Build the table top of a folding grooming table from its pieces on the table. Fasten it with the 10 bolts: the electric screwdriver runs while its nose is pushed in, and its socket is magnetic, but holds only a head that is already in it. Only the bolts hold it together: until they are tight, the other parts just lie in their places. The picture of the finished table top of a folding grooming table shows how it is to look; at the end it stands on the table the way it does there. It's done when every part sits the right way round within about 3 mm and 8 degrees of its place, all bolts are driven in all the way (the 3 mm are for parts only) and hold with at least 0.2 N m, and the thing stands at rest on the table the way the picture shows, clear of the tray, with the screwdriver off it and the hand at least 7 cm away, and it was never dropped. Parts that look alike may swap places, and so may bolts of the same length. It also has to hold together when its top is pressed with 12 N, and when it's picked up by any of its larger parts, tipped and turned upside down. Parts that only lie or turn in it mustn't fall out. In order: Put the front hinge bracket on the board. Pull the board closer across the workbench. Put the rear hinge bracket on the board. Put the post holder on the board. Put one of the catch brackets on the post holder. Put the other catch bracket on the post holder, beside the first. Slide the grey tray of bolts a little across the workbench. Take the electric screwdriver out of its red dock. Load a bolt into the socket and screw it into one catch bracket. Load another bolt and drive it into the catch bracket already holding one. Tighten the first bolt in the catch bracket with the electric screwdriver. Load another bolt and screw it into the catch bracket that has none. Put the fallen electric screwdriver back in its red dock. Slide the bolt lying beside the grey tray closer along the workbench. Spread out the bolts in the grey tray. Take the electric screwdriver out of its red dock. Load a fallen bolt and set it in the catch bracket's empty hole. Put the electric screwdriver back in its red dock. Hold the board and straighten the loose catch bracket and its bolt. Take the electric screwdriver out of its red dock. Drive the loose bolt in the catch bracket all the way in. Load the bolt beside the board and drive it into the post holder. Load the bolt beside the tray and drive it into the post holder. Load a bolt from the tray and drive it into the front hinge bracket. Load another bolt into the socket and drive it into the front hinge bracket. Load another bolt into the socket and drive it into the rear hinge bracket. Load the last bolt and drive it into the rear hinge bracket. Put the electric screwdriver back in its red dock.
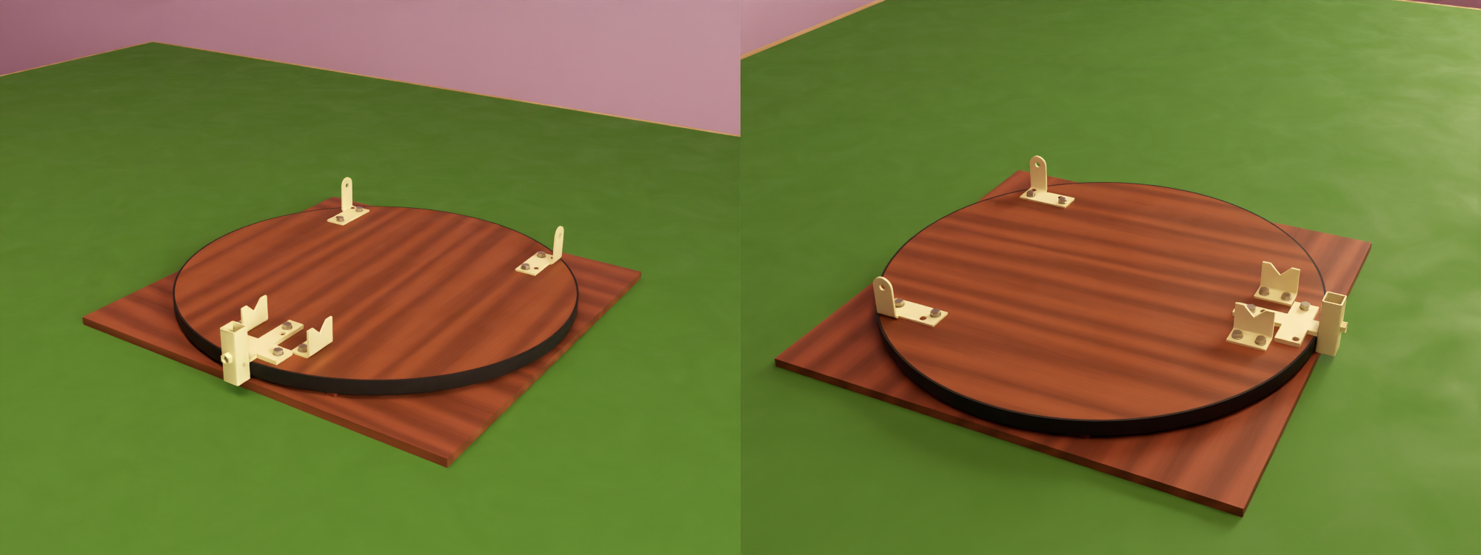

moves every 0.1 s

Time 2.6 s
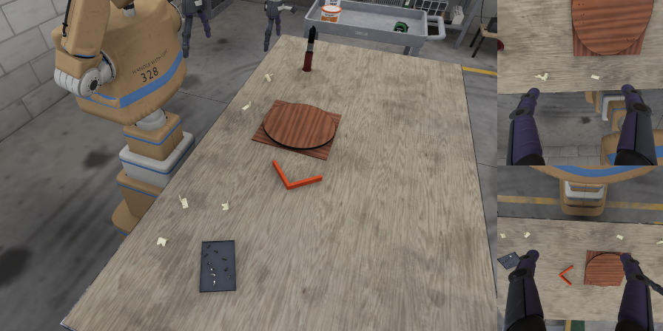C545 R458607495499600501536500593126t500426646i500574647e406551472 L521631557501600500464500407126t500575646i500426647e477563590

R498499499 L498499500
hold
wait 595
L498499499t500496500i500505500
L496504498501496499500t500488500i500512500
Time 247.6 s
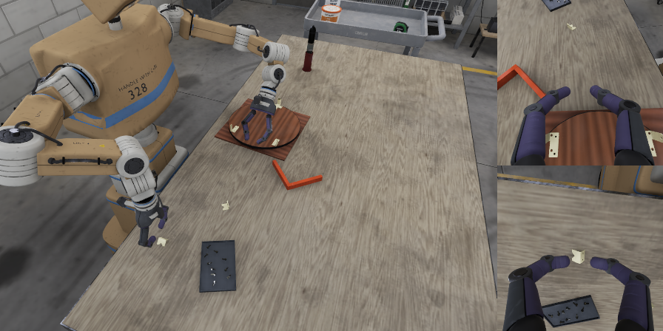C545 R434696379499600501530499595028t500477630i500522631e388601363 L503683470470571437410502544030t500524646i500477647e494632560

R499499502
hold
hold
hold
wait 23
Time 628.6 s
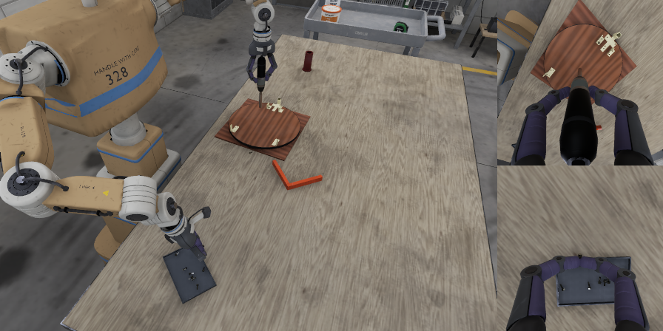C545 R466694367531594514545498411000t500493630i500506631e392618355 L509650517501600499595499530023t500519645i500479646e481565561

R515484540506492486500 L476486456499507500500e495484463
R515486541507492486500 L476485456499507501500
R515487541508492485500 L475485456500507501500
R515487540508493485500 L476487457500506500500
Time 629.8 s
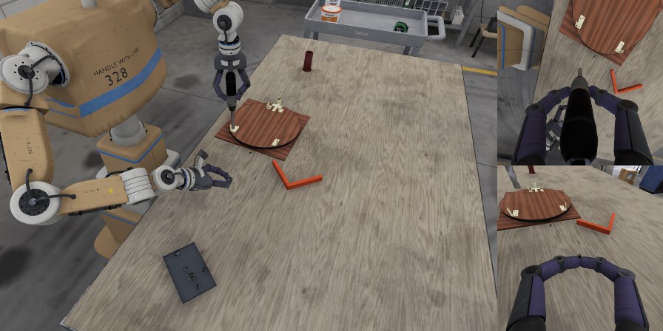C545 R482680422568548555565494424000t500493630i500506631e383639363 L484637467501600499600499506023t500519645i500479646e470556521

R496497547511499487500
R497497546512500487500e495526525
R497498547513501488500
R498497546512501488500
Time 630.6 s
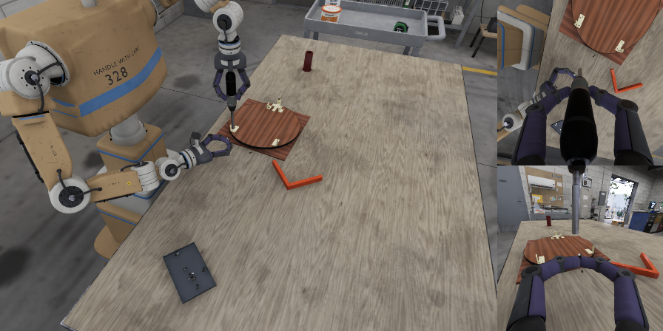C545 R482678462578502562562499422000t500493630i500506631e380660389 L484637467501600499600499505023t500519645i500479646e470556521

R511499521503501498500
R509499514
R505498507
L498498501
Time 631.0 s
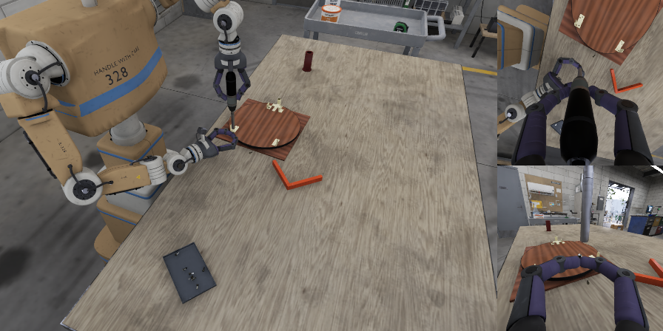C545 R486678469579498562562500421000t500493630i500506631e384662396 L485637467501600499600499505023t500519645i500479646e470556521

hold
hold
hold
hold
hold
hold
hold
hold
hold
hold
hold
Ri500487491
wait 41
Li500536481
hold
hold
hold
hold
hold
hold
hold
hold
hold
hold
hold
hold
hold
hold
hold
hold
hold
hold
hold
R499496500500501499500
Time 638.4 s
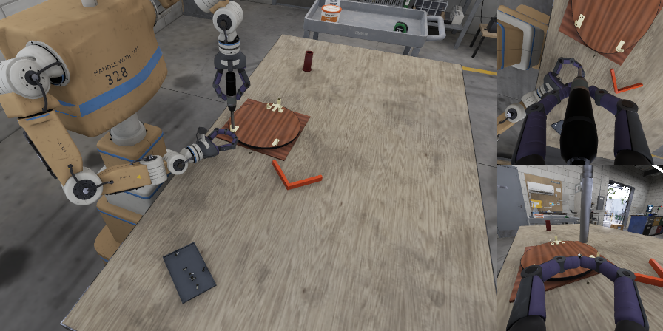C545 R486677469579499562562500421000t500493630i500506630e384662396 L484637467501600499600499505023t500519645i500479646e470556521

R499492499500502499500
R498490497500503500500
R498489497500503500500
R498490498500502500500
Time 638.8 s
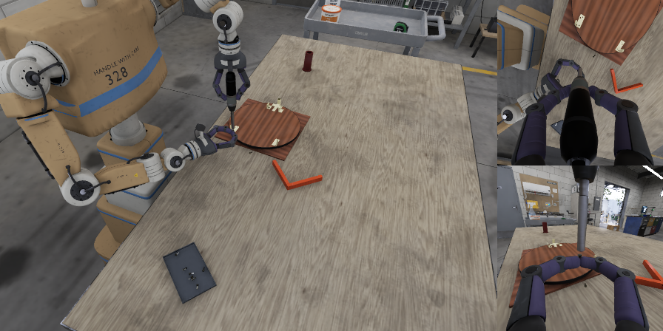C545 R485674468581498559559500419000t500493630i500506630e382662396 L484637467501600499600499505023t500519645i500479646e470556521

R499492499
R500495500500501500500
R500496500
R499497501500504499500e500501503
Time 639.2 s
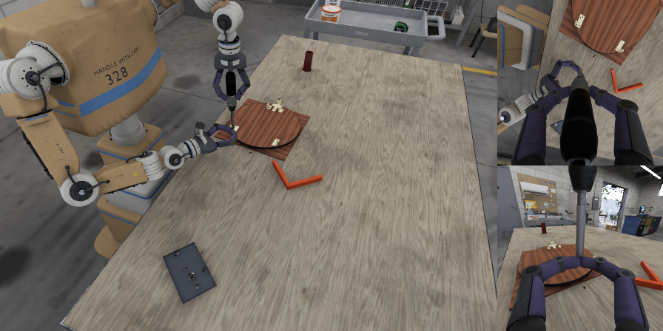C545 R486672467582498557557500418000t500493630i500506630e382662395 L484637467501600499600499505023t500519645i500480646e470556521

R499498502500510499500
R499498502500506500500
R498499501500495500500
R499499499500487500500
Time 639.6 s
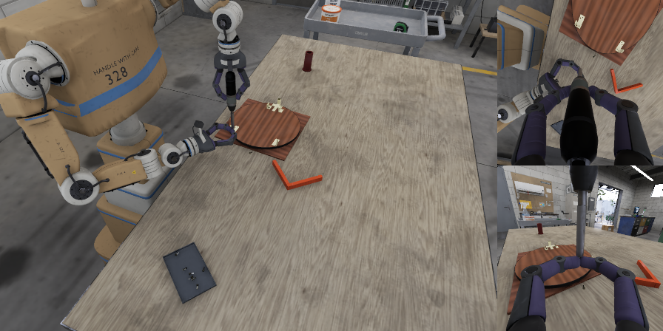C545 R485672468583498556556500417000t500493630i500506630e381663397 L484637467501600499600499505023t500519645i500479646e470556521

R500499499500485500500
R500499499500493500500
R499499501500505500500
R498498502500508500500
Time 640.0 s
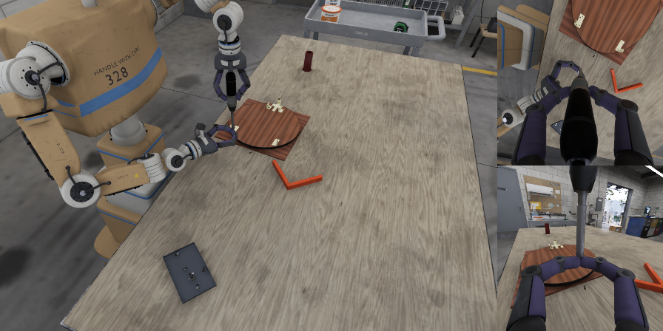C545 R485672467580498560560500420000t500493630i500506630e384661393 L484637467501600499600499505023t500519645i500479646e470556521

Rt500507496
hold
R499500500500501500500
R499499501
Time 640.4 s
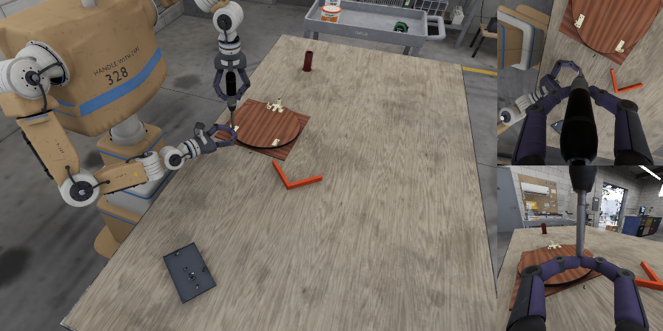C545 R485672467582498558558500418000t500493630i500506631e382662395 L484637467501600499600499505023t500519645i500479646e470556521

hold
hold
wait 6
R499500501
hold
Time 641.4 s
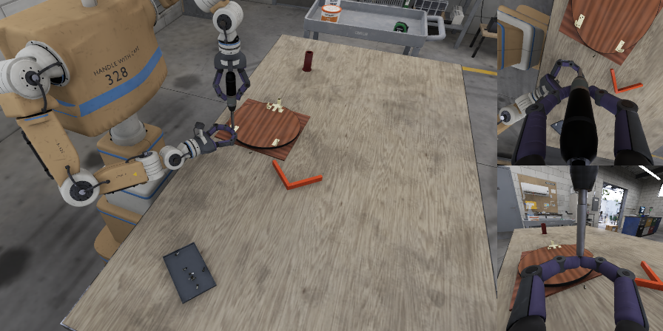C545 R485672467582498558558500418000t500493630i500506631e382662395 L484637467501600499600499505023t500519645i500479646e470556521

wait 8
R499500500
R499501500
R499502501
R500504502500499500500
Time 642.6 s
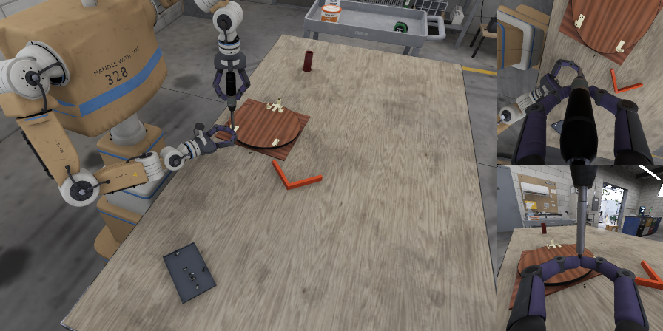C545 R485673467582498558558500418000t500493630i500506631e382662395 L484637467501600499600499505023t500519645i500479646e470556521

R500507503500498500500
R500508504500497500500
R500508503499497500500
R500505503499497500500
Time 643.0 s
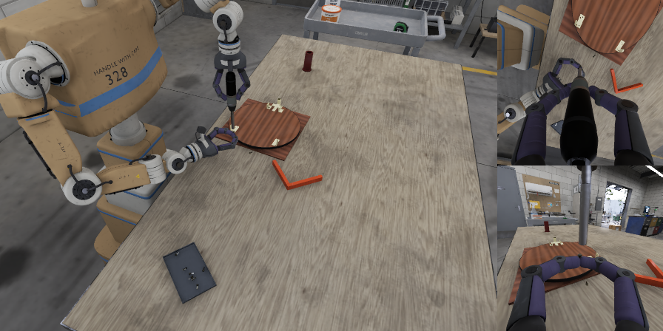C545 R486676469580498560560500420000t500493630i500506631e384662396 L484637467501600499600499505023t500519645i500479646e470556521

R499501502
hold
hold
hold
hold
hold
hold
Lt500477490
hold
hold
hold
hold
hold
hold
hold
hold
hold
hold
hold
hold
hold
hold
hold
hold
hold
hold
hold
hold
hold
hold
hold
hold
hold
hold
hold
hold
hold
hold
hold
hold
hold
hold
hold
hold
hold
hold
hold
hold
hold
hold
hold
hold
hold
hold
hold
hold
hold
hold
Ri500487490
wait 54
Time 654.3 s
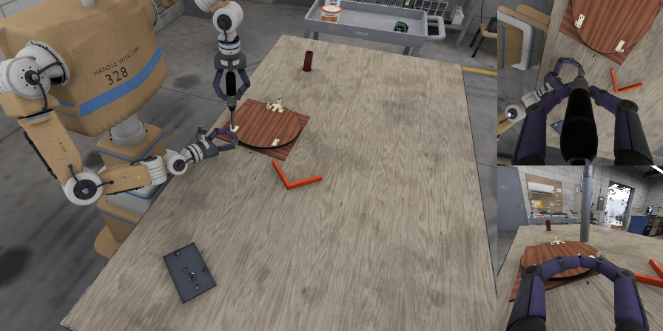C545 R486678469578498562562500421000t500493630i500506630e384662396 L484637467501600499600499505023t500519646i500480646e470556521

R499496500
R499492498
R499490497
R499489498
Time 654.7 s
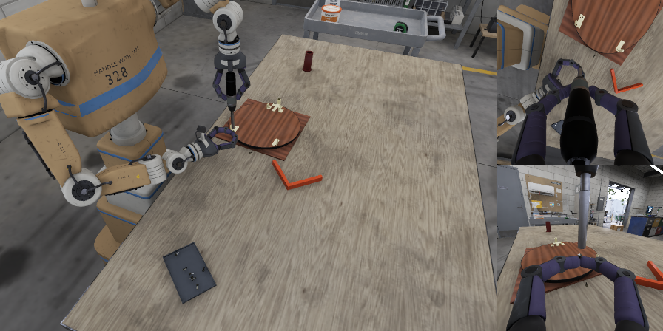C545 R486675468579498562562500421000t500493630i500506630e384661395 L484637467501600499600499505023t500519646i500480646e470556521

R499490499
R499491500
R499494500
R499496500
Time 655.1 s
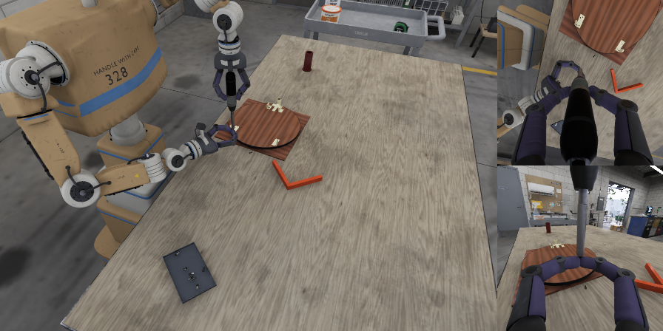C545 R486672468579499562562500421000t500493630i500506630e384661393 L484637467501600499600499505023t500519646i500480646e470556521

R499497501500496500500
R500497501500489500500
R500498500500493500500
R499498500500505500500
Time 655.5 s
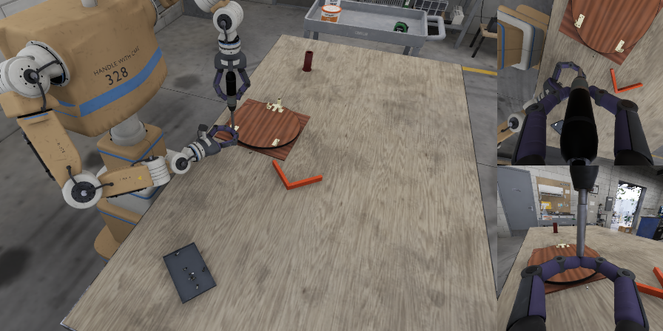C545 R486672468573499568568500427000t500493630i500506630e387659391 L484637467501600499600499505023t500519646i500479646e470555521

R497498502500514500500e486511514
R497497502500517500500
R499498501500509500500
R501498500500495499500
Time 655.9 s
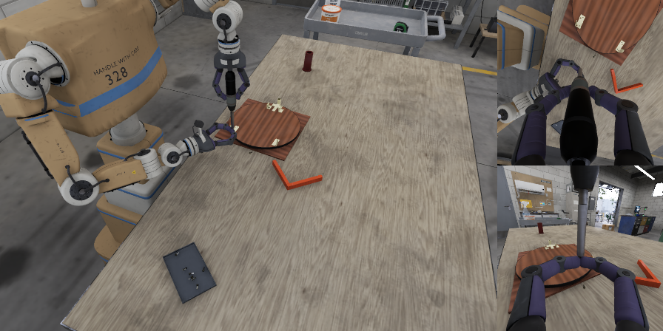C545 R485672468583499555555500417000t500493630i500506630e381663396 L484636467501600499600499505023t500519646i500480646e470556521

R501499499500490500500
hold
R498499501
R497500502
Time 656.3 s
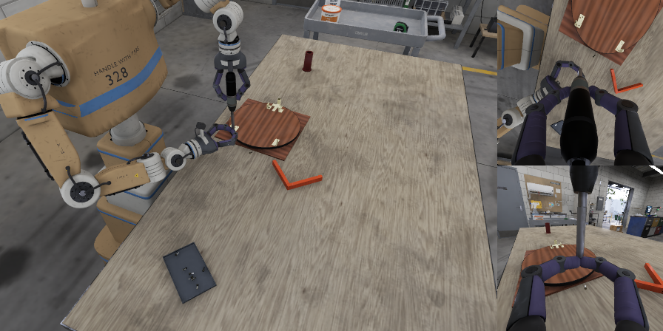C545 R485672468579499561561500421000t500493630i500506630e384661393 L484637467501600499600499505023t500520646i500480646e470556521

R498500501
hold
hold
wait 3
Ri500486490
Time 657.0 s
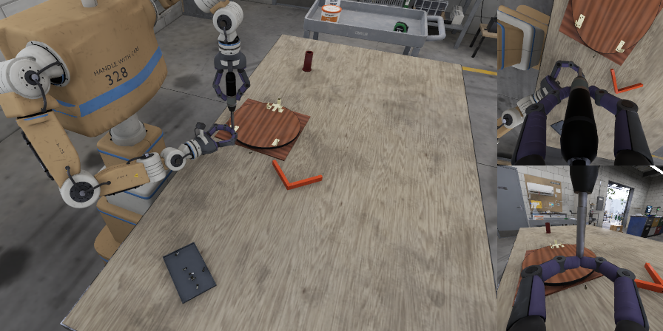C545 R485672467579499561561500421000t500493630i500506631e384661393 L484637467501600499600500505023t500520646i500480646e470556521

hold
R499499501
R499498501t500506496i500487490
Rt500503499i500493496
Rt500499500i500501500
Rt500497500i500502500
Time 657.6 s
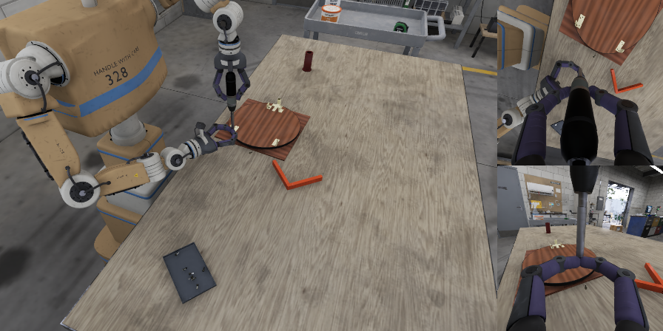C545 R485672468579499561561500421000t500493630i500506631e384661393 L484637467501600499600500505023t500520646i500480646e470556521

Rt500495500i500505500
Rt500492500i500510500
Ri500508500
hold
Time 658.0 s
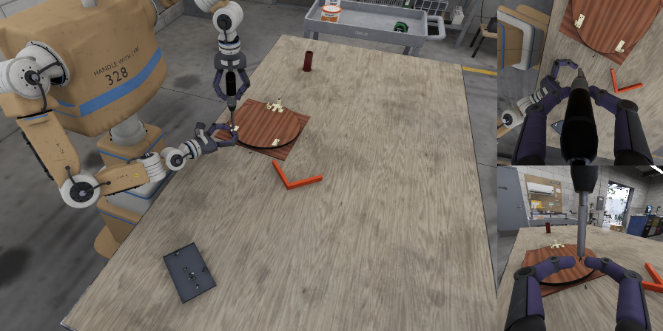C545 R485672468579499562562500421013t500485630i500514631e384661393 L484637467501600499600499505023t500520646i500480646e470556521

hold
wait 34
R499499500
R496499497
R491498494 L500498502
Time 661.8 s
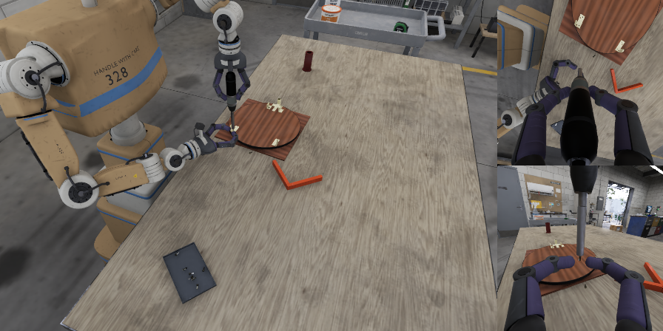C545 R485672467579499561561500421014t500484630i500515631e383661392 L484637467501600499600499505023t500520646i500480646e470556521

R487499487497499499500 L502499505500499500500
R484500480493499499500t500503500i500497500 L504501509
R483502472486498499500t500503499i500497498 L508503518500498500500
R484504466478496498500t500505498i500492496 L512505527500496500500
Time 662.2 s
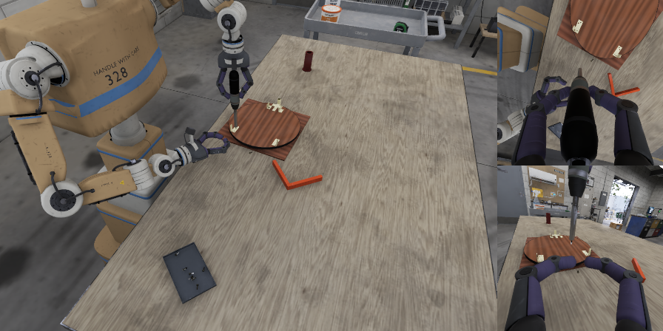C545 R478673456577508563563487424010t500487629i500513630e378658383 L487638473501600499600499508023t500520646i500480646e472556525

R486506460471494498500t500507496i500489494e498468456 L517507536500495500500
R487508455467492498500t500506497 L519509543500495500500
R488509453465489498500t500497502i500504503 L521510546500494500500t500476489
R490509452464486498500 L522511545500494500500
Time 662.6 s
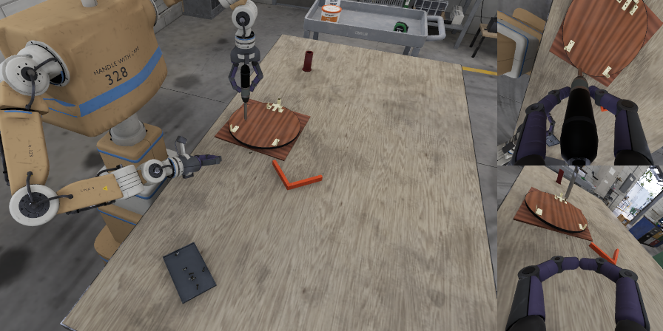C545 R472677436570536562570451449001t500490628i500508628e377643365 L496643491501600498599500516023t500520646i500480646e478559541

R491508452464483499500t500496503 L523511544501494500500i500535482e506507531
R491508453465482500500i500503502 L523511543501494500500
R491508454467480501500 L521511542500494499500
R491509455469477502500 L520511543500494499500
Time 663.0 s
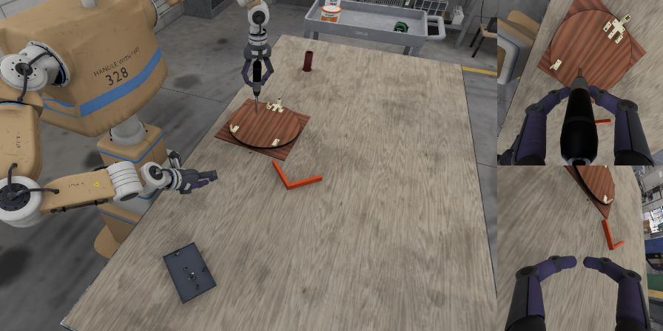C545 R469682415555565553577436500008t500487630i500512631e380628355 L506649510501600499597499525023t500519646i500480646e481562555

R491509455470475503500 L521511544500494500500
R491509454471474504500 L522511543500493500500e500509523
R491510454473472505500 L521511542500494499500
R490510454474470506500e531475504 L519510542501494499500
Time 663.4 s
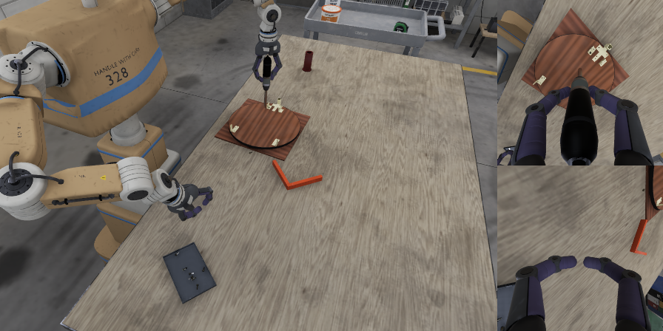C545 R465688395533586539568450554008t500487630i500512631e389617353 L516655528501600499594500534023t500519646i500480646e480567568

R489511454476469508500 L516509538501495500500
R489511453478468509500 L515507532500496500500
R490511455481468510500e540479517 L510504522500497499500
R490509457483468512500e544477523 L504501512e502508504
